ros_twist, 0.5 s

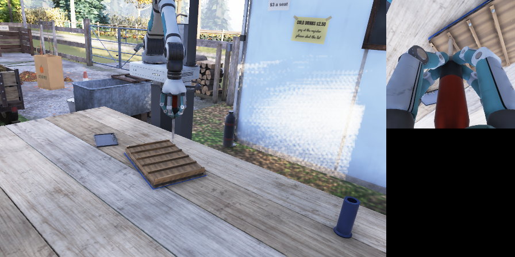R 382 482 942, -1 1 -100, 97 -24 -1, 20, tips 0 -19 145, 18 -5 146, 11 15 145, -10 14 145, -17 -5 146. Base. Camera 1209 1268 1293, -73 -59 -34, -65 76 5

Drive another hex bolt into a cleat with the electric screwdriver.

twist: {linear: {x: -0.002, y: -0.003, z: -0.028}, angular: {x: 0.00, y: 0.00, z: 0.00}}
gripper: {position: 0.005}
thumb: {thumb_x: 0.000, thumb_y: 0.000, thumb_z: 0.000}
index: {index_x: -0.002, index_y: 0.000, index_z: 0.000}
middle: {middle_x: 0.000, middle_y: 0.000, middle_z: 0.000}
ring: {ring_x: 0.000, ring_y: 0.000, ring_z: 0.000}
little: {little_x: 0.000, little_y: 0.000, little_z: 0.000}
cmd_vel: {linear: {x: 0.000, y: 0.000}, angular: {z: 0.000}}
